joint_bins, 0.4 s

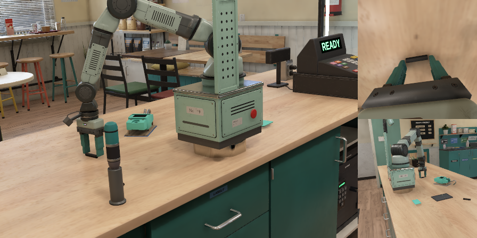R joints -48 59 0 100 0 21 130, 322 328 20, 0 0 -100, 99 13 0, 61. Camera -1038 1251 552, 68 -69 -26, -72 -69 -5

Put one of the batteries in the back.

128 128 128 128 128 128 128 140
